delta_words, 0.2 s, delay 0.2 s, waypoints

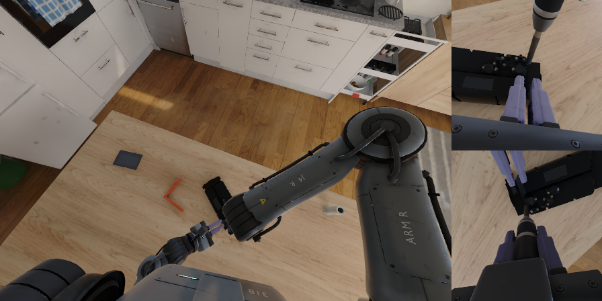R 45 643 -22, -2 100 2, -37 -3 93, 30. L -28 739 -54, 70 61 37, 46 0 -89, 11. Base. Head 10 68. Camera 861, 0 93 38, 100 0 0

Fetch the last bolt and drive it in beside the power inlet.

R down 2 near 1 close 29 L right 0 tipaway 0 B500500500 E501500
